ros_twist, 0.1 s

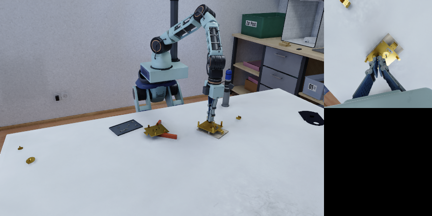R 594 50 65, 0 -3 -100, 100 -9 0, 3. Base. Camera 1581 -581 663, -85 32 -43, 36 93 -1

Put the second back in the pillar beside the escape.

twist: {linear: {x: 0.003, y: 0.001, z: -0.012}, angular: {x: 0.00, y: 0.00, z: 0.00}}
gripper: {position: 0.000}
cmd_vel: {linear: {x: 0.000, y: 0.000}, angular: {z: 0.00}}
